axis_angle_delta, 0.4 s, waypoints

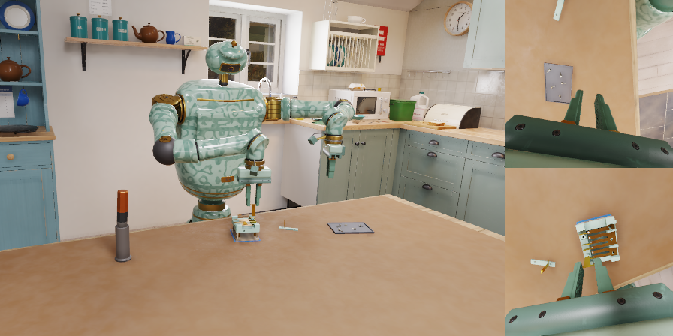R 473 -58 114, 0 0 -100, -29 -96 0, 21. L 466 283 182, 0 0 -100, -89 46 0, 22. Base. Camera 1618 -724 549, -84 49 -23, 49 87 4

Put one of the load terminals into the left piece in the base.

right position: 0.2 0.0 -0.5; rotation: -0.08 -0.70 -0.71 0.7; gripper: 0.0
left position: 0.0 0.0 0.0; rotation: -0.74 -0.62 0.26 0.1
